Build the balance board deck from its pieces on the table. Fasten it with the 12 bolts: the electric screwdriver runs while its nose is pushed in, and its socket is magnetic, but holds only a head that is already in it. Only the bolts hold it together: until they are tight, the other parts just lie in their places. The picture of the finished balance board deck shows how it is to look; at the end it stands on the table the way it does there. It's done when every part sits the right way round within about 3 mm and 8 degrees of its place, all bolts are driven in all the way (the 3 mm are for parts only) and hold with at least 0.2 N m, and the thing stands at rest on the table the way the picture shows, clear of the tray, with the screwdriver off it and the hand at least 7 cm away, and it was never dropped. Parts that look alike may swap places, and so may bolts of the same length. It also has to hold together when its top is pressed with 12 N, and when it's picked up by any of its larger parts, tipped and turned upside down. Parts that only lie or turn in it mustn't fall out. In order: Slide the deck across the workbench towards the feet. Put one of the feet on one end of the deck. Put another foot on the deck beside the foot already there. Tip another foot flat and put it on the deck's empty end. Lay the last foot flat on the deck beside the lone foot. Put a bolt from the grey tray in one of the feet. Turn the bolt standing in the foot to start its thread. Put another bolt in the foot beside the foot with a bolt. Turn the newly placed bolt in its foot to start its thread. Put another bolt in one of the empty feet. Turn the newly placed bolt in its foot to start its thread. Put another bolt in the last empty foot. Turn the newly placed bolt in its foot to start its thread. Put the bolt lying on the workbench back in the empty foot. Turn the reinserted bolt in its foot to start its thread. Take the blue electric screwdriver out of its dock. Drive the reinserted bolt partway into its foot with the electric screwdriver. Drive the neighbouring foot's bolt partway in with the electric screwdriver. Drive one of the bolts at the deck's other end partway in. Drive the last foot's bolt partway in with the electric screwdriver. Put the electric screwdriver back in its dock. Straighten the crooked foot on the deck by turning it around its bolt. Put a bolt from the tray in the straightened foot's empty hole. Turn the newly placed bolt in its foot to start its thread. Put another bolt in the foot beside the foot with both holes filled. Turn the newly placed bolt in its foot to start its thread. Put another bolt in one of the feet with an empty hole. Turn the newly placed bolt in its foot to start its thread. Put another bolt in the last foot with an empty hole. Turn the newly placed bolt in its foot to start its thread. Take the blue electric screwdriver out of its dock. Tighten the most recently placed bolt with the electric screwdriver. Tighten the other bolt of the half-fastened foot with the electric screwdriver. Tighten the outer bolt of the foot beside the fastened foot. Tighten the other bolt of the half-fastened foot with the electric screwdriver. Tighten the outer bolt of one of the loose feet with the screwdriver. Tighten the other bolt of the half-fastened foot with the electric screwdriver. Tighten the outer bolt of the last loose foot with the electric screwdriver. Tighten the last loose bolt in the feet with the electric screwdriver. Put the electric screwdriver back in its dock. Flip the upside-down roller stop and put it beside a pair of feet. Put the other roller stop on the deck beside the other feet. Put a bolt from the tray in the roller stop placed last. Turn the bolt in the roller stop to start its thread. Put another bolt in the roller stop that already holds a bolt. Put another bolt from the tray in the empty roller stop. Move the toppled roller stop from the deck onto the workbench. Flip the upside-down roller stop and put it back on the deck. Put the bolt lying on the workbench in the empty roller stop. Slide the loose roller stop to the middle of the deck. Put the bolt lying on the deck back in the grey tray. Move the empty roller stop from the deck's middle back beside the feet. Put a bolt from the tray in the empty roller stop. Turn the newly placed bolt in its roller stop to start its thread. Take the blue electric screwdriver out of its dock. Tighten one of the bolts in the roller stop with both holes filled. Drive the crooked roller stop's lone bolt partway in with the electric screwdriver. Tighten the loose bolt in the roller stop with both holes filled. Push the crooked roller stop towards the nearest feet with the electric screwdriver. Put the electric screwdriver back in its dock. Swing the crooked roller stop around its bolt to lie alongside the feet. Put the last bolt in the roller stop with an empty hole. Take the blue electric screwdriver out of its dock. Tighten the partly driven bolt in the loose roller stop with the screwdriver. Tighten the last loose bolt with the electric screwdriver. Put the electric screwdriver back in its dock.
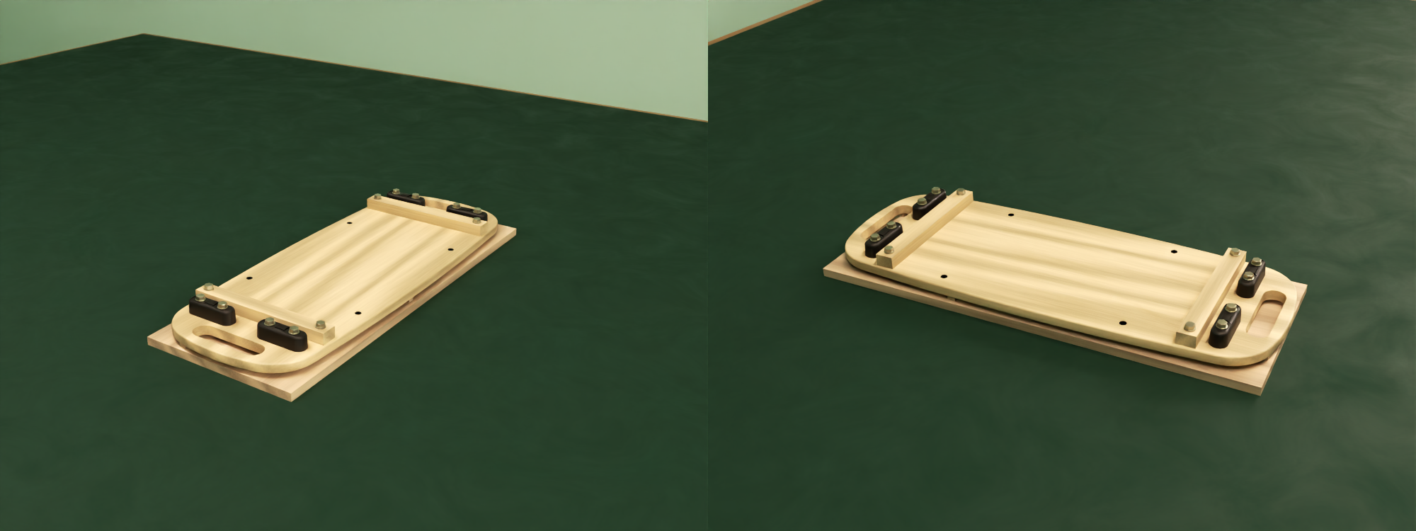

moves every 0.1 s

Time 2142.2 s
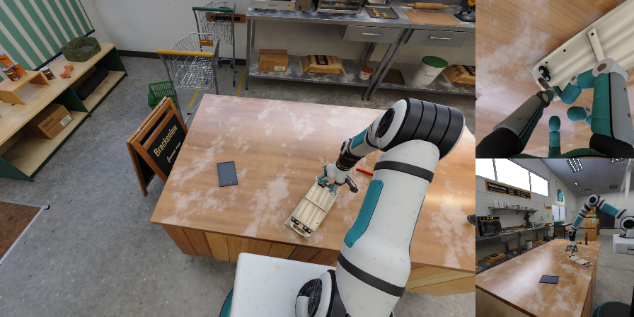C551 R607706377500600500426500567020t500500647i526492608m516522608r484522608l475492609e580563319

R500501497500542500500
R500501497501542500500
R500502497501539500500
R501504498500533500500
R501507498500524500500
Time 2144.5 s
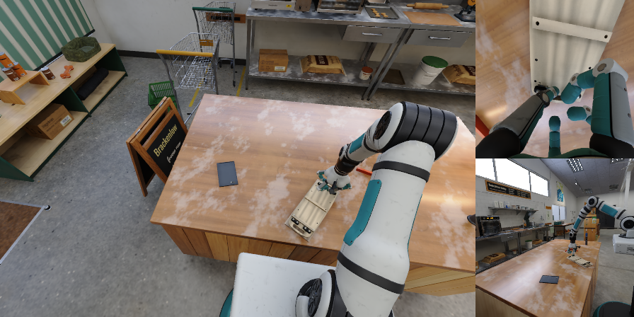C551 R607712375500600500493500600020t500500647i526492608m516522608r484522608l475492609e581567321

R500504499
R500504500
R500504500
R500503499
R500501499
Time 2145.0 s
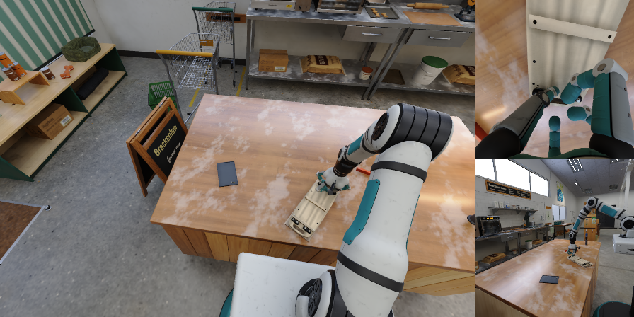C551 R607714375500600500493500600020t500500647i526492608m516522608r484522608l475492609e582568322

hold
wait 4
R501499498
R502499497
R503499496
R503499496
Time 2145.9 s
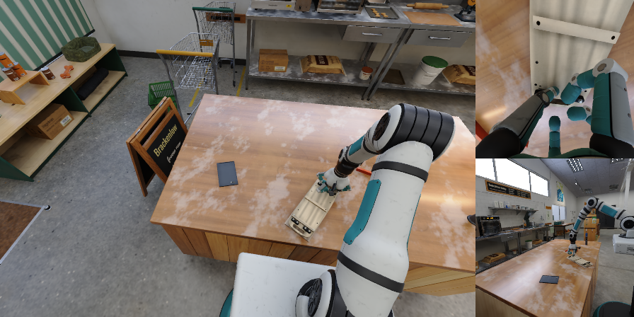C551 R608715375500600500493500600020t500500647i526492608m516522608r484522608l475492609e582568322

R503499497
R503499498
R503499497
R503500496
R503500497
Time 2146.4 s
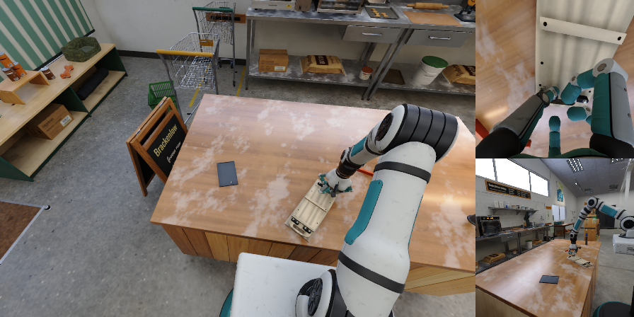C551 R609715373500600500493500600020t500500647i526492608m516522608r484522608l475492609e583568321

R503499497
R503499497
R502498497
R501494498
R500490499
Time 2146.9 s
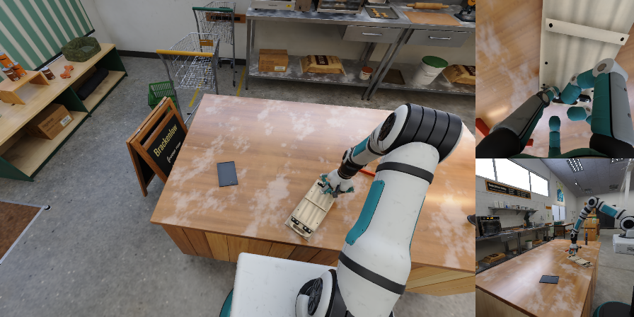C551 R610713372500600500493500600020t500500647i526492608m516522608r484522608l475492609e584567320

R499487499
R501486499
R508486500
R515487501
R518489501
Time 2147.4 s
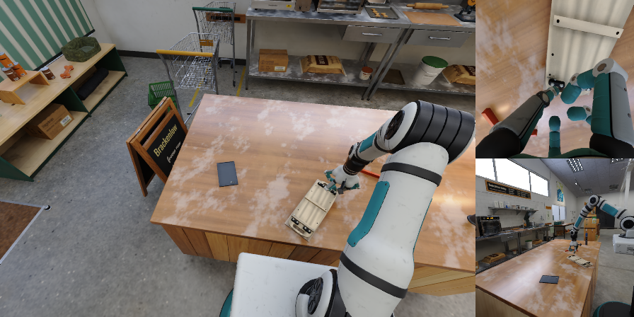C551 R615706373500600500493500600020t500500647i526492608m516522608r484522608l475492609e584564317

R516491500
R511494499
R506496499
R503498499
hold
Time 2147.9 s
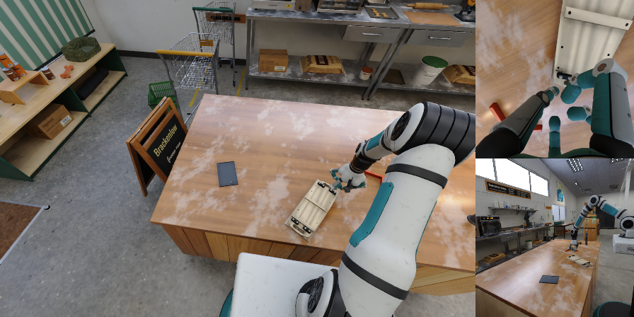C551 R619704373500600500493500600020t500500647i526492608m516522608r484522608l475492609e586564316

hold
hold
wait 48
R494501499
R484506499
R479509499
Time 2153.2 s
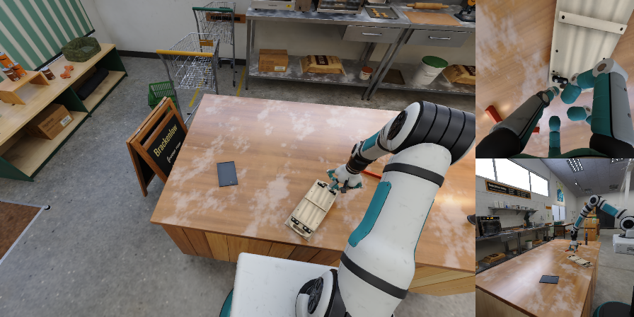C551 R615706373500600500493500600020t500500647i526492608m516522608r484522608l475492609e585564317

R479510499
R485511499
R493511499
R499510499
R500508500
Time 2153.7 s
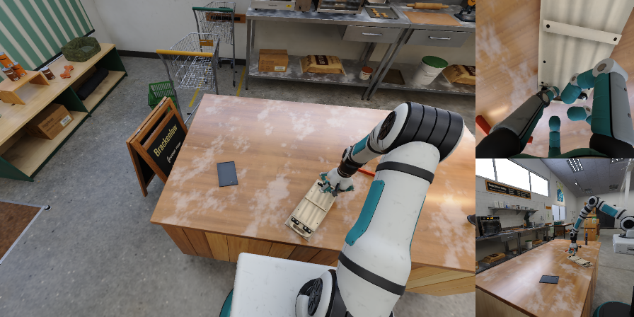C551 R610712373500600500493500600020t500500647i526492608m516522608r484522608l475492609e583566320

R500506499
R500505500
R500503500
hold
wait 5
R501499498
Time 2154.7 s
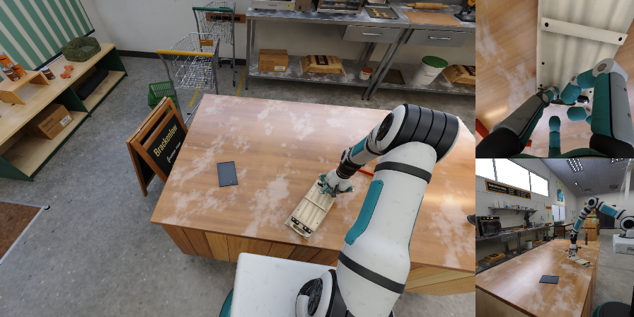C551 R609715373500600500493500600020t500500647i526492608m516522608r484522608l475492609e583568321

R502500497
R503500496
R503499496
R503498497
R503499498
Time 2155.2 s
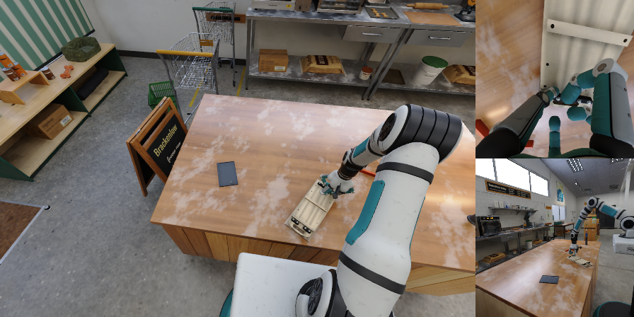C551 R611715372500600500493500600020t500500647i526492608m516522608r484522608l475492609e584568320

R503499497
R502497497
R501492498
R500489499
R502489499
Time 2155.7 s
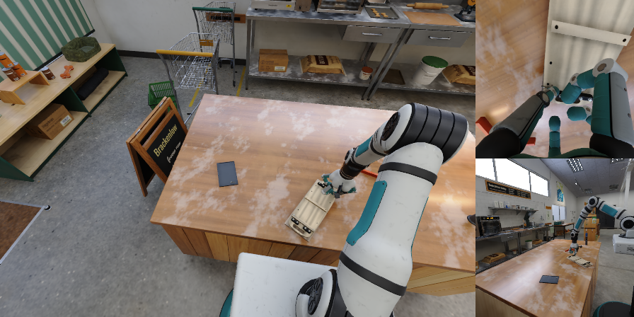C551 R612713371500600500493500600020t500500647i526492608m516522608r484522608l475492609e584566319

R505492498
R512495497
R517498497
R514502497
R509504498
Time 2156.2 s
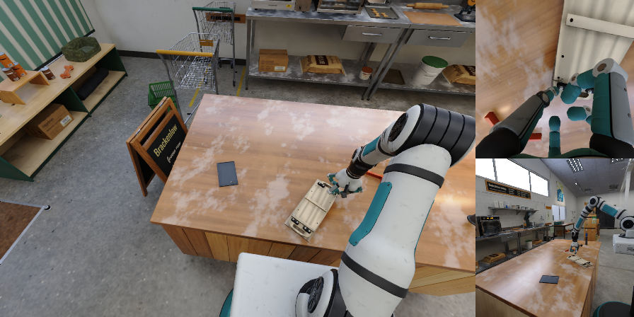C551 R618710370500600500493500600020t500500647i526492608m516522608r484522608l475492609e587566317

R504506499
R501507499
R499507499
R499505499
R499503499
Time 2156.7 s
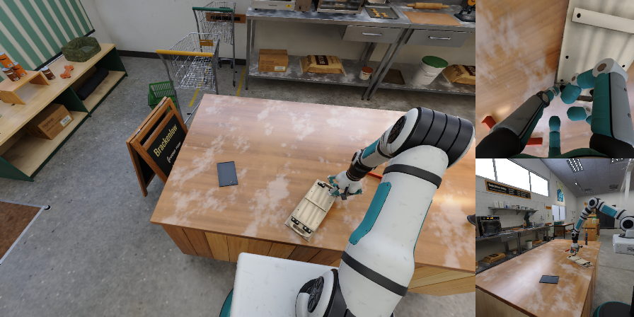C551 R619714370500600500493500600020t500500647i526492608m516522608r484522608l475492609e588569319

hold
hold
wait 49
R499499499
R498499498
R497499498
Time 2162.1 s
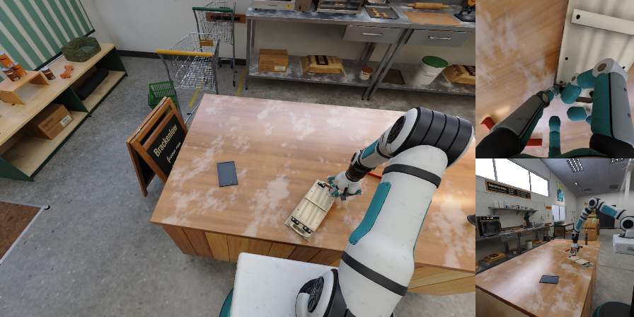C551 R618714370500600500493500600020t500500647i526492608m516522608r484522608l475492609e588569319

R497500498
R498500497
R498499497
R498499497
R497499497
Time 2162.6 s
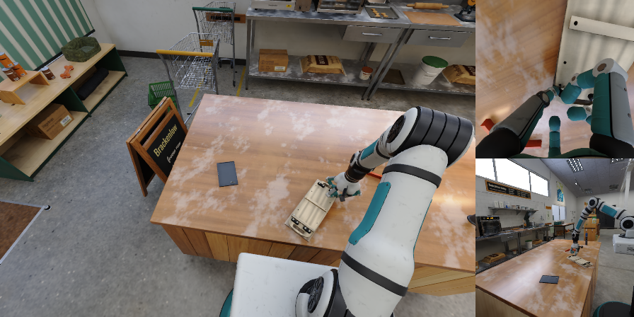C551 R617715369500600500493500600020t500500647i526492608m516522608r484522608l475492609e588568319

R497499497
R497499498
R498500498
R498499498
R497499498
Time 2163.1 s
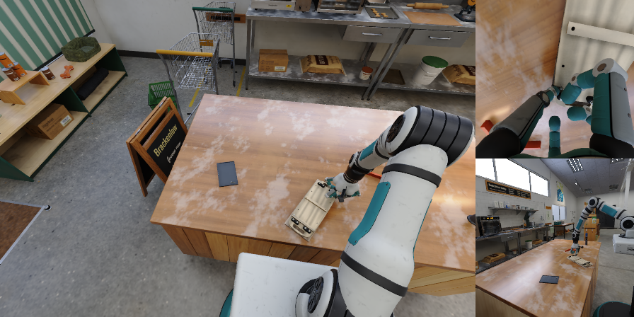C551 R615715368500600500493500600020t500500647i526492608m516522608r484522608l475492609e587567319

R497499498
R497499498
R497499498
R497498499
R498495499
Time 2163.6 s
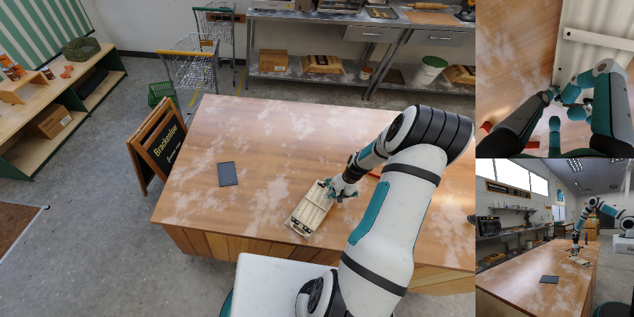C551 R614714368500600500493500600020t500500647i526492608m516522608r484522608l475492609e586567318

R500492499
R501490499
R502489500
R504489502
R506490506
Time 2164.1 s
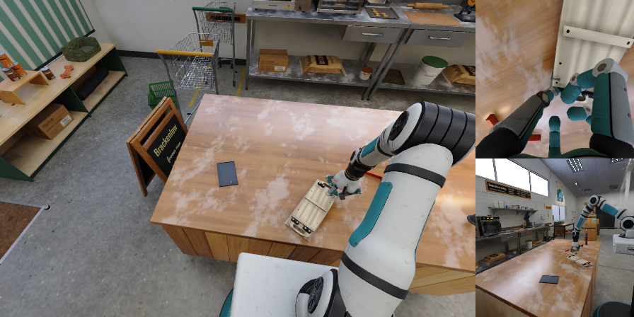C551 R615709368500600500493500600020t500500647i526492608m516522608r484522608l475492609e586564317

R509492510
R508494510
R506495507
R503496503
R501498501
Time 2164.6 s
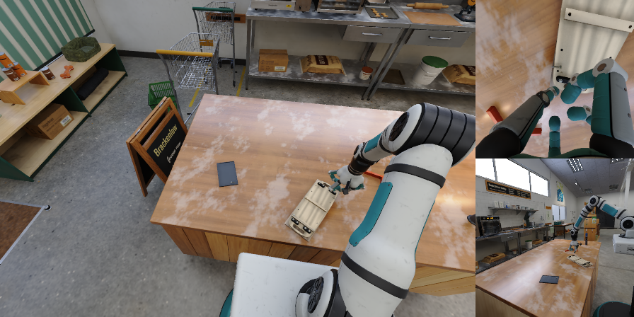C551 R618707372500600500493500600020t500500647i526492608m516522608r484522608l475492609e586565317

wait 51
Rt500498501i501500502m500500502r500500502l499500502
Rt500481507i511496520m504505517r496505517l489496519
Rt500448509i541487536m516522535r484523535l460487536
Rt500425502i570477527m531542535r469542535l427476525
Rt500435495i571477505m532545521r468545521l429477506
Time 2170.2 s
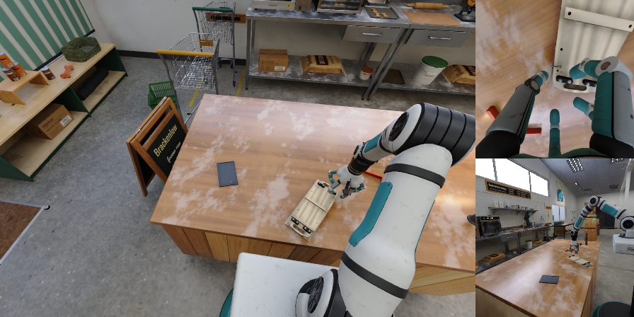C551 R618707373500600500493500600082t500454657i561480644m530541641r470541642l440480644e586565317

Rt500461492i548484488l451484489
Rt500481494i522493488m510514499r490514499l479494488
Rt500490496l491497493
Ri505498496l495499496
Ri504499497l497499498
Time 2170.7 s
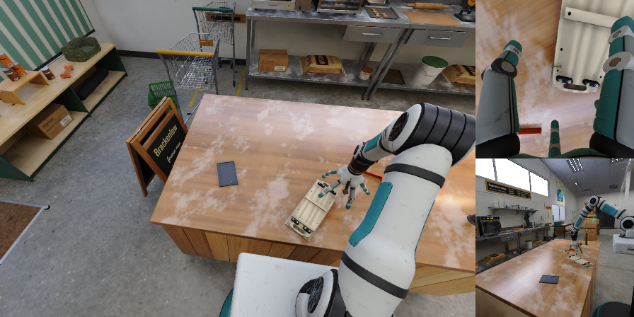C551 R618707373500600500493500600158t500410647i610464632m552572647r448573647l391465633e586565317

Rt500505500m499498500r501498500l496499496
Rt500510500m497495500r503495500
Rt500512500m495493500r505493500
Rt500510500m494492500r506492500
Rt500507500m494491500r506492500
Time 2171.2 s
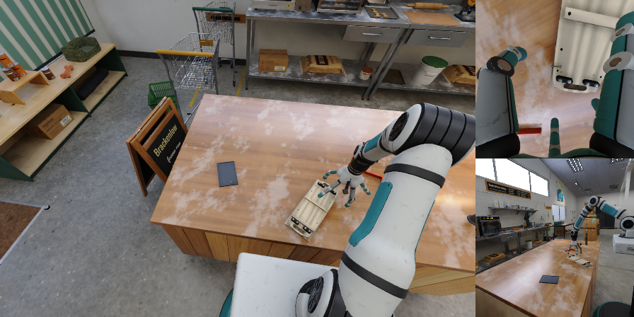C551 R618707373500600500493500600143t500422647i613463629m547565647r453565647l390465632e586565317

Rt500506500m494492500r506492500
Rm494492499r506492499
Rt500505499m494492499r506492499
Rt500506500m494491500r506492500
Rt500507500m493491500r506491500
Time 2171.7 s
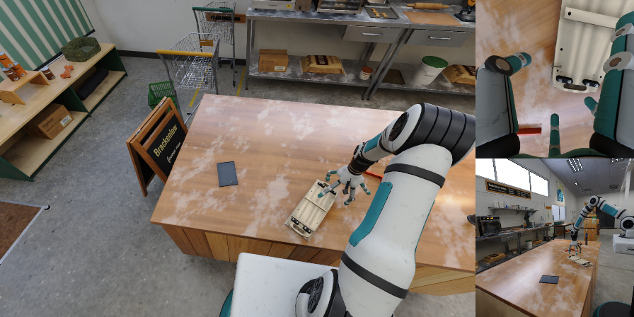C551 R618707373500600500493500600117t500431647i613463629m538553646r461553646l390465632e586565317

Rt500508500m493491500r507491500
Rt500508500m493490500r507490500
Rt500508500m493490500r507491500
Rt500508500m493490499r507490500
Rt500508500m493490495r507490496
